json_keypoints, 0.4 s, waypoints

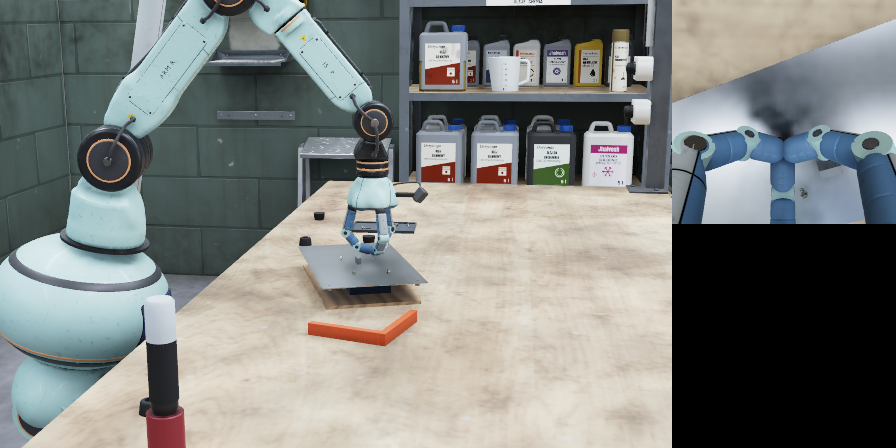R 431 80 809, 0 -1 -100, -49 -87 1, 0, tips 0 -8 132, 7 3 132, -7 3 132. Base. Camera 687 -1643 1244, -18 96 -21, 98 18 -1
{"arm": {"points": [430.4, 81.4, 929.4, 435.5, 88.6, 809.3, 425.7, 71.2, 809.5], "thumb": [0.0, -8.2, 132.5], "index": [6.9, 3.3, 131.9], "middle": [-7.4, 3.1, 131.7]}, "base": [0.0, 0.0, 0.000]}

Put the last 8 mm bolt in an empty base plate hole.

{"arm": {"points": [431.0, 82.6, 927.2, 436.3, 90.0, 807.1, 426.1, 72.0, 807.3], "thumb": [0.0, -6.1, 130.9], "index": [4.0, 2.2, 130.1], "middle": [-5.1, 2.4, 130.5]}, "base": [0.0, -0.4, 0.000]}
